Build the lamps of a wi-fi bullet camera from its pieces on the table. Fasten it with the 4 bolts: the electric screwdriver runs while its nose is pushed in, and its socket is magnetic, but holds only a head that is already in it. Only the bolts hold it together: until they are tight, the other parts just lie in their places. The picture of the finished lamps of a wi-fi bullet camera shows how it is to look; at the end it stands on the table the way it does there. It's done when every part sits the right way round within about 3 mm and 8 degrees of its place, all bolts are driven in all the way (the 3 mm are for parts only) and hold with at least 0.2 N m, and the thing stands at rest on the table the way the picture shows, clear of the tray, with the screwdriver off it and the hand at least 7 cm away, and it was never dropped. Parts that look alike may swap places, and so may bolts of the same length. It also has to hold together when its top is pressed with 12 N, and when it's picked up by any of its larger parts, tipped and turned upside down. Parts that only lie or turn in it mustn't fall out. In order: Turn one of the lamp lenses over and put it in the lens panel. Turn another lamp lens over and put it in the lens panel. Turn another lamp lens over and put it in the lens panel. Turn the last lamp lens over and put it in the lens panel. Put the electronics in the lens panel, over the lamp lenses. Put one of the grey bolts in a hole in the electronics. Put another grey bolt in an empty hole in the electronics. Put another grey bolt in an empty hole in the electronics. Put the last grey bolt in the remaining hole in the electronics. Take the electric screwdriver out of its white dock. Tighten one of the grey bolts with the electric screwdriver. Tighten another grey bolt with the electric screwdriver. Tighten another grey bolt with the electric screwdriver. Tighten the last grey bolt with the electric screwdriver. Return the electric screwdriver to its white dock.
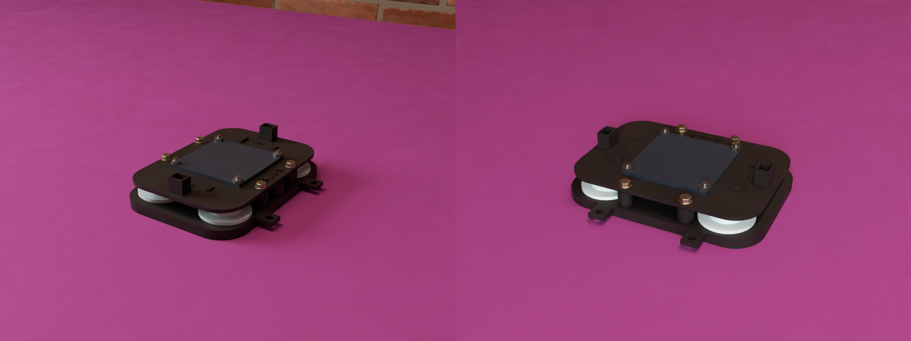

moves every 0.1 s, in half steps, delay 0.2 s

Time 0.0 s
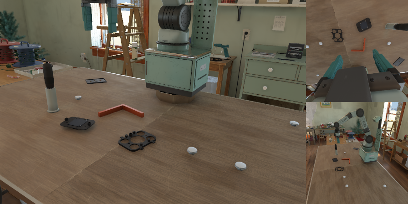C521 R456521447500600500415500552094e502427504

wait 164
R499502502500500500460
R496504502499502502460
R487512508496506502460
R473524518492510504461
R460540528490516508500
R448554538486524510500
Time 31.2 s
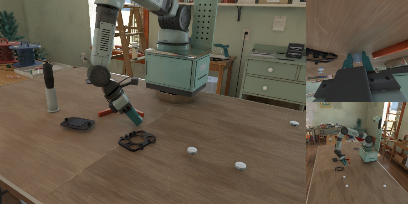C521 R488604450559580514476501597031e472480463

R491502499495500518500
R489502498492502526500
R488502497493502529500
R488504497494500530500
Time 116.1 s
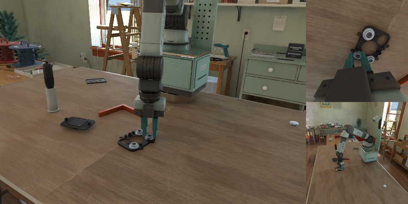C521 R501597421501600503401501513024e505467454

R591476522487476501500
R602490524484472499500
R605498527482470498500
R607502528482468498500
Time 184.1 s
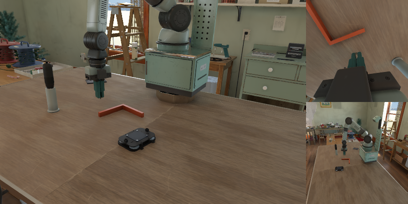C521 R449592475506600493422500438006e458455502

R564504408481490482500
R566504407481490482500
R567504410481490482500
R568502408481490482500
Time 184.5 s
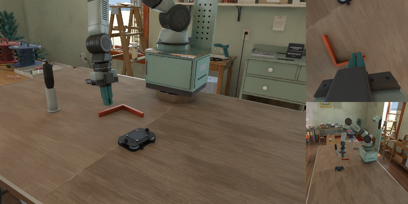C521 R460592458517597482426500433006e453461502

R568502408481490482500
R568504413483492482500
R561518426485492483500
R553534439487494487500
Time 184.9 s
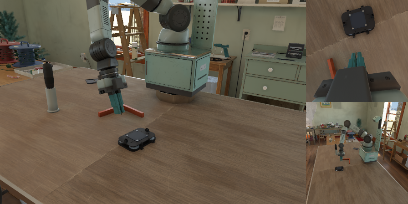C521 R476593437532590470431501428006e449470499

R537540459491496492500
R522530478494498494500
R507518493
hold
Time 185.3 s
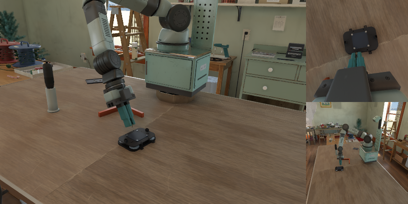C521 R482600430538586467433501426006e445483495

hold
hold
hold
hold
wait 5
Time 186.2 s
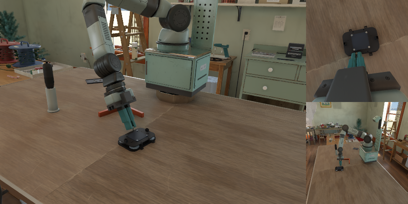C521 R483600430538586466433500426006e445484495

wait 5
R500502500
hold
R500504500
hold
R500502500
hold
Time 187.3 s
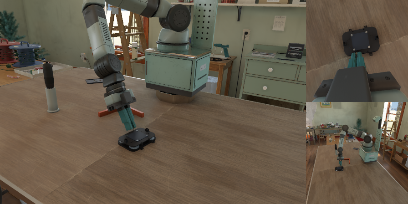C521 R483601430538586466433501426006e445484494

R500502500
hold
R500500500
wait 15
R502500501
hold
R503502499
hold
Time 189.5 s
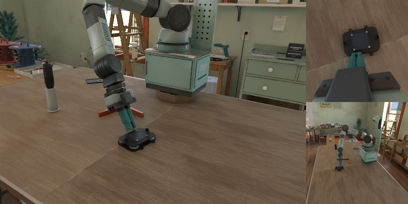C521 R483601430538586466433500426006e445484494

hold
R502500501
hold
hold
R499500502
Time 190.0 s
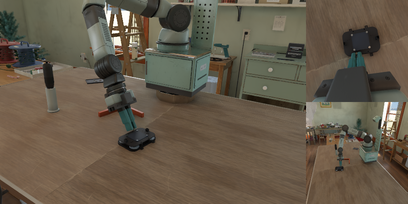C521 R483601430538586466433500426006e445484494

hold
R498500499
hold
hold
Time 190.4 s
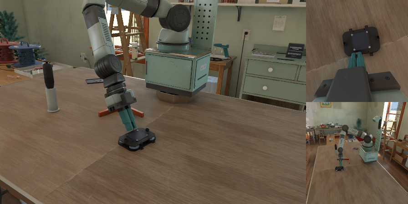C521 R483601430538586466433500426006e445484494

R498500499
R498500496
R499500497
hold
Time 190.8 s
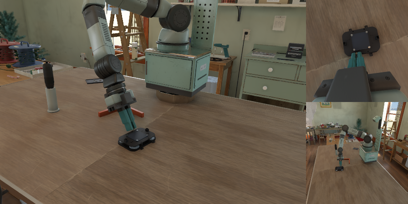C521 R483602429538586466433501426006e445485494

R502502501
R502502501
hold
R501500503
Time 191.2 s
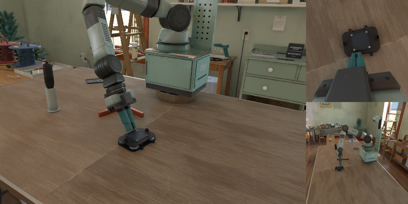C521 R483602429538586466433500426006e445485494

R501502503
R500502500
hold
hold
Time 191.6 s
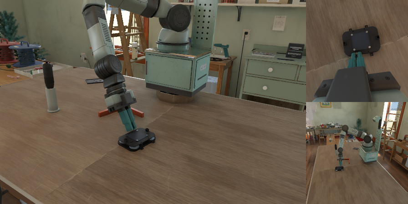C521 R483602430538586466433500426006e445485494

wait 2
R500500500499500502514
R500500500500500500505
hold
R500500500500500500500
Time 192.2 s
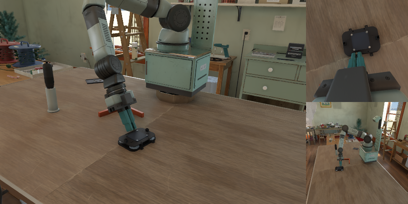C521 R483602430538586466433500426007e445485494

R500500500
R500498500
R500496500
R500492500
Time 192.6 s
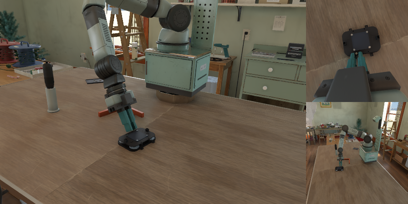C521 R483602430538586466433500426011e445485494

R500492500500500500507
R500494500
R500498500
hold
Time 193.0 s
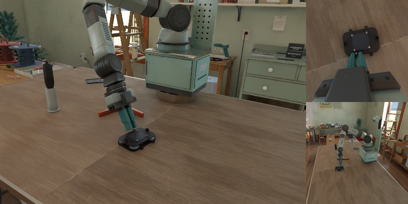C521 R483600430538586466433500426018e445483494

hold
R500500500
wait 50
R500496500
R497490501
R489478509500504500500
R475460527498510499500
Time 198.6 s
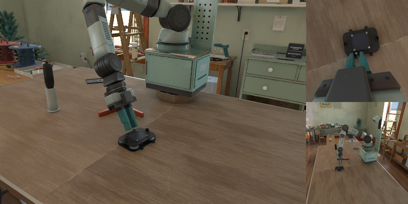C521 R483600429538586466433500426018e445483495

R457450546498516499492
R440456566498522496500
R432472577498526496500
R427488584495530497500
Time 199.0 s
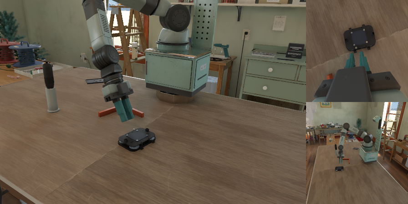C521 R476592436535586462427500431018e443475509

R427498588495530497500
R431502589495530497500
R436502585497530498500
R438504586497530498500
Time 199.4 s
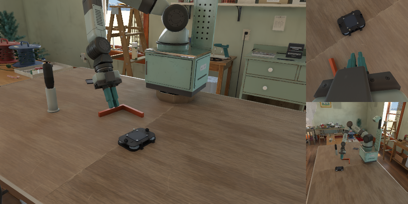C521 R461589454528583453414500448010e439475534

R437504590497530498500
R444502592496530499500
R445502593496530499500
R446500596496530499500
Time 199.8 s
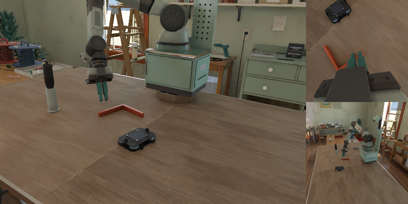C521 R447590475517581444404500471010e442477557

R447498597496530499500
R450496597496530499500
R452496600496530499500
R455498600496530499500
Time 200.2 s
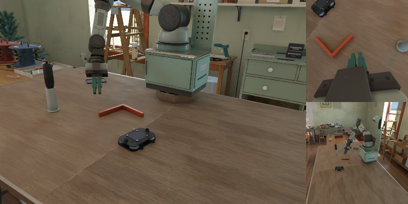C521 R437589495504579439400500493010e452480580

R459500598496530499500
R459502602494530501500
R462502600494528501500
R466502602494530501500
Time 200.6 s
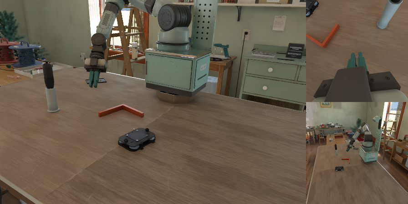C521 R429589514493577437401500512010e466484598

R467500603494532501500
R466498605496530502500
R468496606496530502500
R471496608496530502500
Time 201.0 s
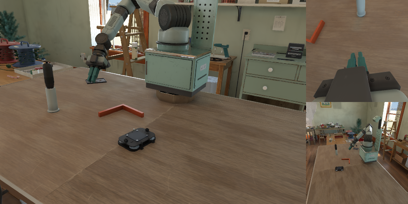C521 R421589538477575438406500535010e481488610

R474498608496530502500
R477504610496530502500
R478510613496530502500
R480522609496530502500
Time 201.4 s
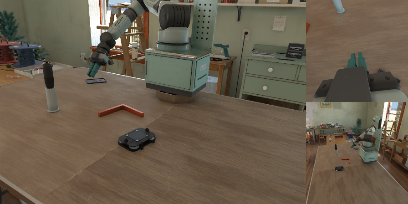C521 R416589558464573441415500552010e495493617

R484534600498528503500
R491548578498520503500
R494550556499514502500
R497536529499508502500
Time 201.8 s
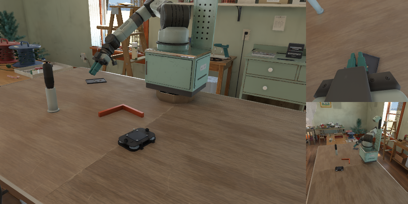C521 R413595581451570449428500569010e504502621

R498520511
hold
hold
R500500500
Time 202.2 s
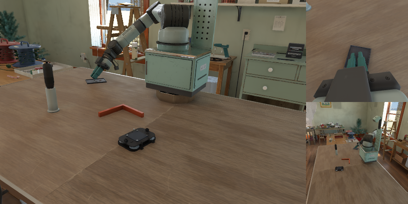C521 R412601585448569450430500572010e505508622

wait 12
R500502500
R500504500
R500506500
R499508502
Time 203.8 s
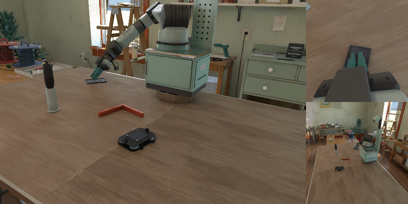C521 R412601585448570450430500572010e505508622

R500508500
hold
R501504498
hold
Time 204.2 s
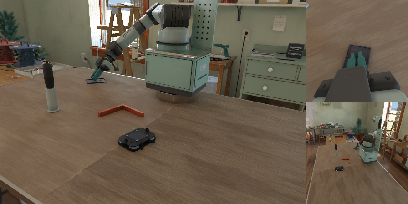C521 R412602585448570450430500572010e505509622

R500504500
R500504500
hold
R500500500
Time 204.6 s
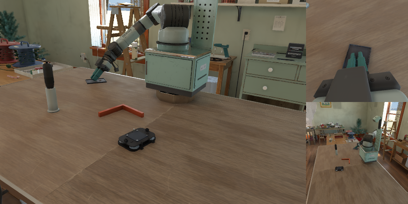C521 R412603585448570450430500572010e505510622

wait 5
R501500498500500500490
hold
hold
hold
hold
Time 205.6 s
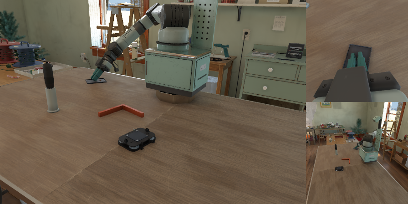C521 R412603585448570450430500572006e505510622

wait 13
R498496499
R499488497
R502470487501496498500
R504454472503494495500
R507452447507490493500
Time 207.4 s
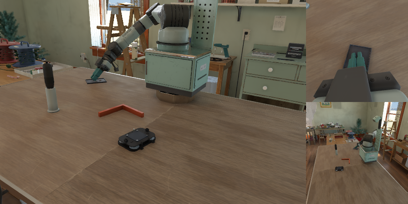C521 R412600584449570450429500571006e504507622

R512462424511484491500
R517476406515480488500
R519490400516478487500
R521498396516478487500
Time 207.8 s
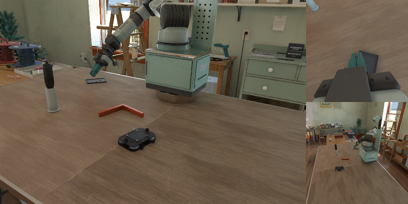C521 R414592569459577451423500563006e494490616

R522500399517478489500
R524500398517478489500
R526500400518476488500
R529498402518478491500
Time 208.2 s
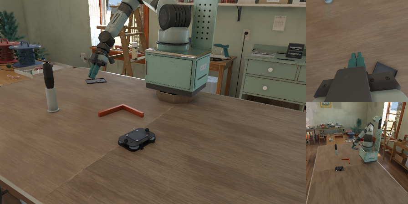C521 R418592550472584454415499552006e474476601

R530498400520478492500
R533500404520478492500
R535500403520476492500
R536500406519478493500
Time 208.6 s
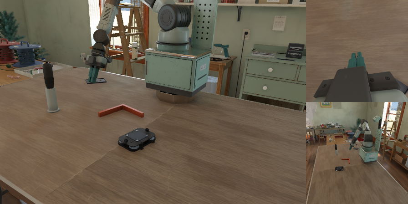C521 R424592529485591463407500538006e457464574

R539500401521478494500
R539500401521478494500
R543500403521478497500
R545500407521478497500
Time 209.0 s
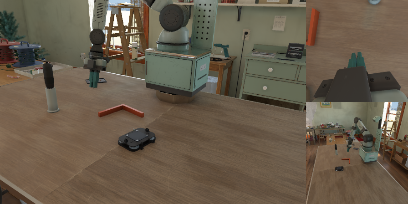C521 R433592507495597476402500520006e450457541

R546498406521476497500
R547498404520476499500
R549500405520478499500
R552502407522478500500
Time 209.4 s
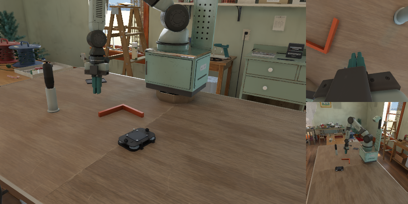C521 R442592487499600490400500504006e456454508

R554502408521478502500
R557500411521478502500
R559498412521478502500
R559498415521478504500
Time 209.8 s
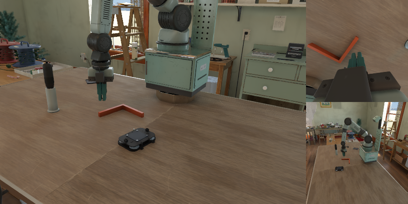C521 R453592468499600505401500488006e472455481

R565500413520476506500e603522414
R569502414520476506500
R567504417520478506500
R569502418520478506500
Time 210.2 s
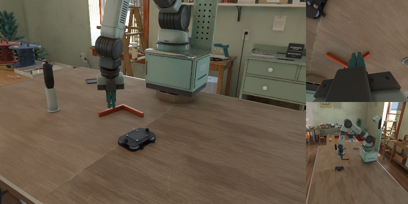C521 R464592453495598518403500474006e492460463

R570498419519478508500
R572498421518478509500
R575500420518478509500
R574506424518478509500
